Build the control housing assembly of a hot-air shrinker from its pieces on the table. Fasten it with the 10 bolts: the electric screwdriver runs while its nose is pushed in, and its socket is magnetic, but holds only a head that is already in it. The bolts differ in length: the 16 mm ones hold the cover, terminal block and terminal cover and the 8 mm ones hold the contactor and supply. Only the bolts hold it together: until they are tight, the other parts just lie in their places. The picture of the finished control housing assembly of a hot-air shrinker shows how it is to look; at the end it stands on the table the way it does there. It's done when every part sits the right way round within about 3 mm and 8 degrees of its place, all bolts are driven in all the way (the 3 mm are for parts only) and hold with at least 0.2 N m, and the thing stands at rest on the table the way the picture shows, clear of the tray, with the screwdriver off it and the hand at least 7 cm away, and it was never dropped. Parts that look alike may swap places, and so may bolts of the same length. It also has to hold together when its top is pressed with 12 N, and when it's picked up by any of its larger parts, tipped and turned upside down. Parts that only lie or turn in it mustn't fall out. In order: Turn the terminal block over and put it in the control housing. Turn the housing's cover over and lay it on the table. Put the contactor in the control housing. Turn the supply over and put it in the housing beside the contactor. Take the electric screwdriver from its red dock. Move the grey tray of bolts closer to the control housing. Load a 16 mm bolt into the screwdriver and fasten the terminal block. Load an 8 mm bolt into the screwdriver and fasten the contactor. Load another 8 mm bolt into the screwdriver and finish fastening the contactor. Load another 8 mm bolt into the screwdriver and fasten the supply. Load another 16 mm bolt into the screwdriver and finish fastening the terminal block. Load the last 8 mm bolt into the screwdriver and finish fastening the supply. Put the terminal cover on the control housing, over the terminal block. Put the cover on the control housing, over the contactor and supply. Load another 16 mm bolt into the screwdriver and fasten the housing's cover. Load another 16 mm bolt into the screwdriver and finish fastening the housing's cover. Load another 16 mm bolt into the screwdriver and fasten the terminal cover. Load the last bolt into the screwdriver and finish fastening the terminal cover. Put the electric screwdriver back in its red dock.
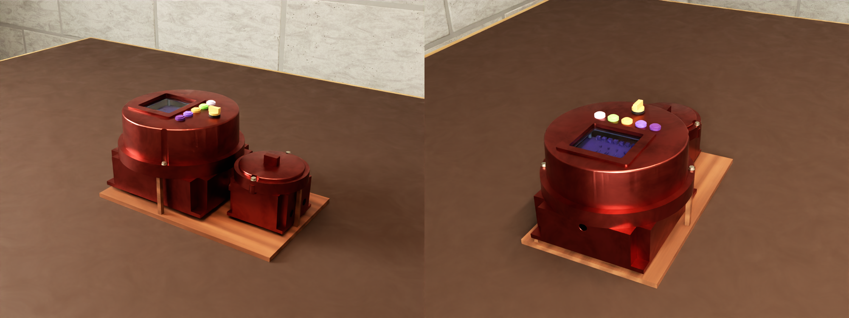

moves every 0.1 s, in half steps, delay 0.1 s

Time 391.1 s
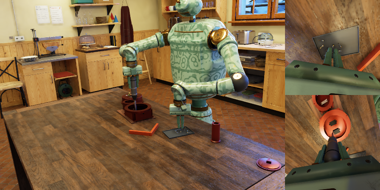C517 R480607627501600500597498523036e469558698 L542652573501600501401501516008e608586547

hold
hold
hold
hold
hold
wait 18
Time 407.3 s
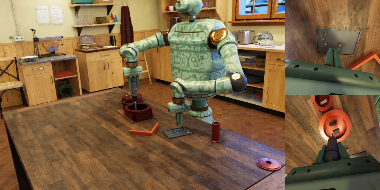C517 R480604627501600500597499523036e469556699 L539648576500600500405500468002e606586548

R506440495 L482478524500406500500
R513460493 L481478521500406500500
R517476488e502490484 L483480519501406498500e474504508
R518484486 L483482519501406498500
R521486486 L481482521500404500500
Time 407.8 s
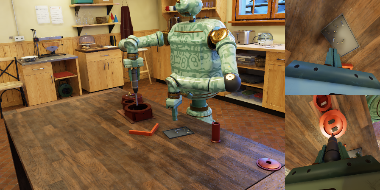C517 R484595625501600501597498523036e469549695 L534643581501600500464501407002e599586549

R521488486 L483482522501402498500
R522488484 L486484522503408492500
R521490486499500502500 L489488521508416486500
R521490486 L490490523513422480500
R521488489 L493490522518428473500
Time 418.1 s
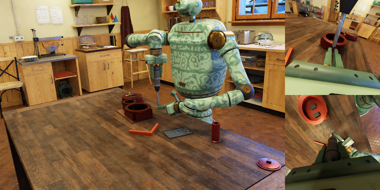C517 R514587603500600500597500523036e482539667 L516632601428522566568499574008e626604567

R472486544 L535510477475530483500
R456504564499500502500 L537512475465540476500
R448520578e455526582 L538512474459544474500
R446526587500500500500 L542514472458546476500
R448526588 L543518467454548478500
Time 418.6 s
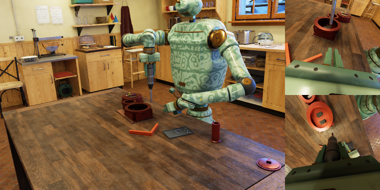C517 R503589620499600499597501523036e471542685 L526635594460555574589503545008e618591552

R452534579500500500500 L542520464453546482500
R457540566 L540518460451546485500
R473550542 L542520459450548490500e467480484
R491554518 L539520459451548495500
R501544506e505542506 L536522460451548498500
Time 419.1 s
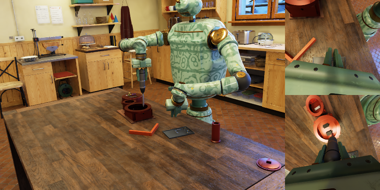C517 R493601634499600499597501523036e468552701 L536641584496586551600504503008e610584546

R502528501 L533522460450546502500
R502516501 L530522460451546508500
R503510502 L529522462453546509500
R504504501 L524522465460540510500
L518524473468530509500
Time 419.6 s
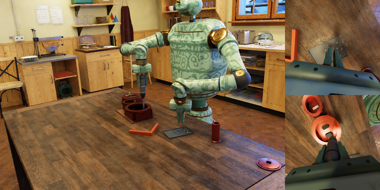C517 R494607634499600499597501523036e468557702 L544647574502599510592502461008e611582545

L511524486481518505500
L505522494490508503500
L503514500
L502506501
hold
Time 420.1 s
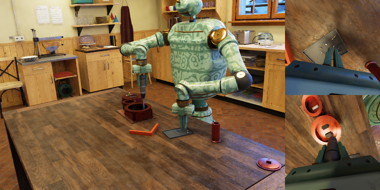C517 R494607634499600499597501523036e468557702 L545652571500600501588500453008e612584546

hold
hold
hold
hold
hold
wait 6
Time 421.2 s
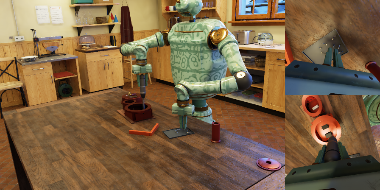C517 R494607634499600499597501523036e468557702 L545652571500600501588501453008e612584546

hold
hold
hold
hold
hold
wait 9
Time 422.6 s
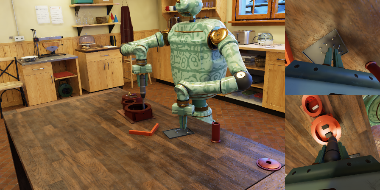C517 R494607634499600499597501523036e468557702 L545652571500600501588501453008e612584546

hold
hold
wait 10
L500498500500494500500
L503498500500488500500
L503498500498484499500
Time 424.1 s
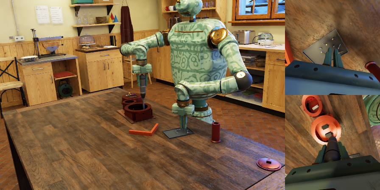C517 R494607634499600499597501523036e468557702 L545652571500600501590500456008e612584546

L503500500498482499500
L502500501500488500500
L502498501500494500500
hold
hold
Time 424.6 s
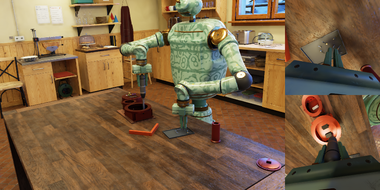C517 R494607634499600499597501523036e468557702 L546652571501600501594500466008e612584546

L500500500
hold
hold
hold
hold
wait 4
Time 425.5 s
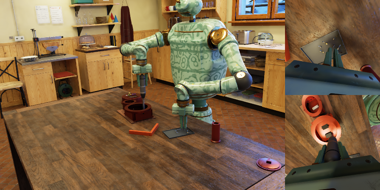C517 R494607634499600499597501523036e468557702 L546652571501600501594500466008e612584546

hold
hold
hold
hold
hold
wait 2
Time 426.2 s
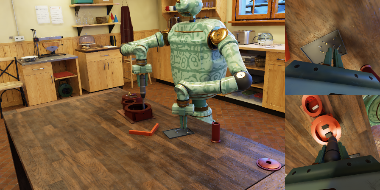C517 R494607634499600499597501523036e468557702 L546652571501600501594500466008e612584546

hold
hold
hold
hold
hold
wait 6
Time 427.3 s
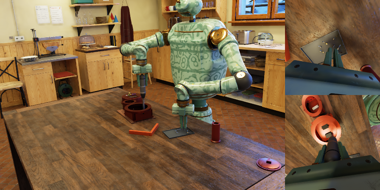C517 R494607634499600499597501523036e468557702 L546652571501600501594500466008e612584546

hold
hold
hold
hold
hold
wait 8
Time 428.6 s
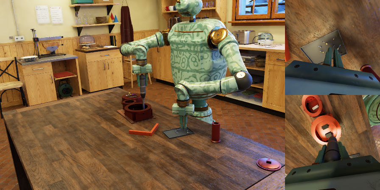C517 R494607634499600499597501523036e468557702 L546652571501600501594500466008e612584546

R500500500
R500504500
R500506500
R500506500
R500506500
R500508500
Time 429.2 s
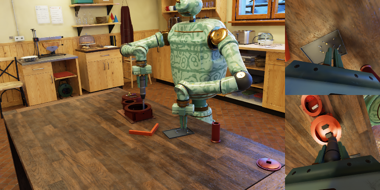C517 R494609633499600499597501523036e469559702 L546652571501600501594500466008e612584546

R500508500
R500508500
R500506500
R499504502
R499504502
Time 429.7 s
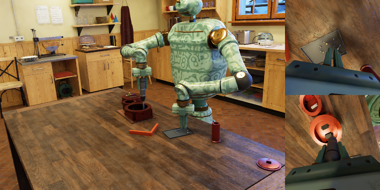C517 R493611633499600499597501523036e469560702 L546652571501600501594500466008e612584546

R500502500
R500502500
R502500501
R502500501
R503502500
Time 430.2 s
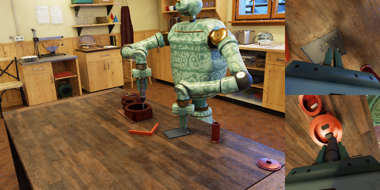C517 R493613633499600499597501523036e469561702 L546652571501600501594500466008e612584546

R503502500
R502502501
hold
hold
hold
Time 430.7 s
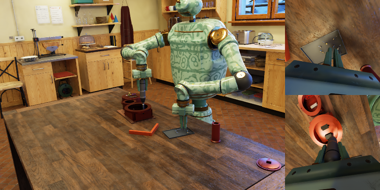C517 R493614633499600499597502523036e470562702 L546652571501600501594500466008e612584546

hold
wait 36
R502500501 L503502500
R502506501 L503508500
R500508500 L501514498500502500500
L500518500
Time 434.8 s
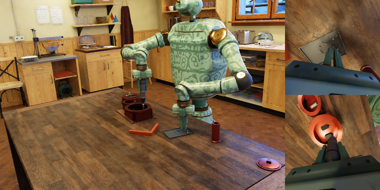C517 R493614633498600499597502523036e470562702 L546653571501600500594500466008e612584547

R500504500 L499516502
L499510502
R502504501 L499506502
L500506500
R502504504 L500506500
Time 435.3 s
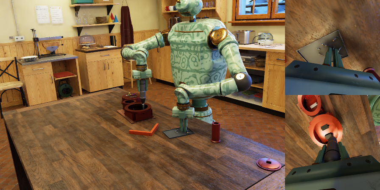C517 R493614633498600499597502523036e470562702 L546657571501600501594500465008e612586548

L502504501
R500504503 L502502501
hold
hold
R500504500
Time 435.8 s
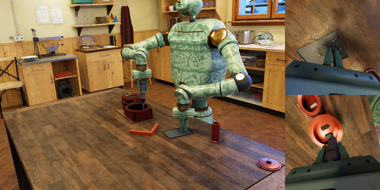C517 R493615633498600499597502523036e470563703 L546658571501600501594500465008e612586548

hold
hold
R502502501
hold
hold
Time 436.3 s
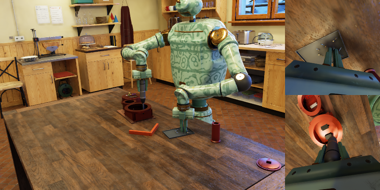C517 R493615633498600499597502523036e470562702 L546658571501600501594500465008e612586548

hold
hold
R500504500
R500506500
R502506501
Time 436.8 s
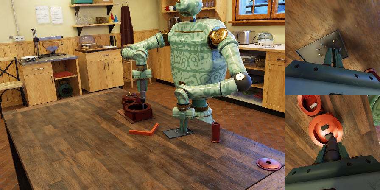C517 R493615633499600499597502523036e470563702 L546658571501600501594500465008e612586548

R502506501
hold
hold
hold
hold
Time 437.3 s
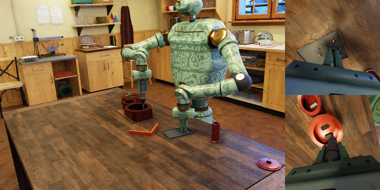C517 R493615633498600499597502523036e470563702 L546658571501600501594500465008e612586548

hold
hold
hold
L500500500499500502493
R502506501
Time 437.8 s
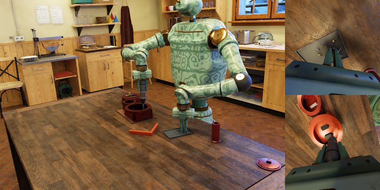C517 R493615633498600499597502523036e470563702 L546658571500600500594500465008e612586548

hold
hold
hold
hold
hold
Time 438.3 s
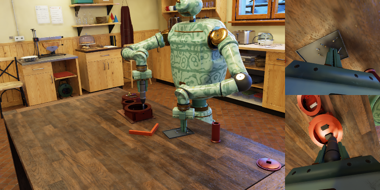C517 R493615633498600499597502523036e470563702 L546658571500600500594500465002e613586548

hold
hold
hold
hold
hold
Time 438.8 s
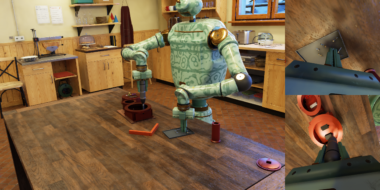C517 R493615633498600499597502523036e470563702 L546658571500600500594500465002e613586548

R500506500
hold
hold
hold
hold
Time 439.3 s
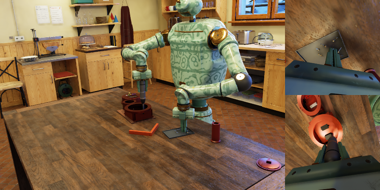C517 R493615633498600499597502523036e470563702 L546658571500600500594500465002e613586548

hold
hold
hold
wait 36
R502502501 L500496500
R500498500 L502484501
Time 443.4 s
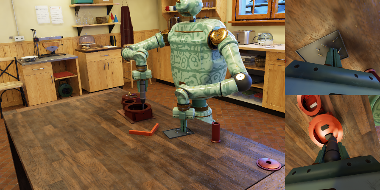C517 R493615633498600499597502523036e470563702 L546658571500600500594500465002e613586548

R500492500 L496472505506498499500
R502486501 L489462514514490498500
R503472502 L483460522524478495500
R505448504 L476462535536468492500
R504436501 L470464543545462494500
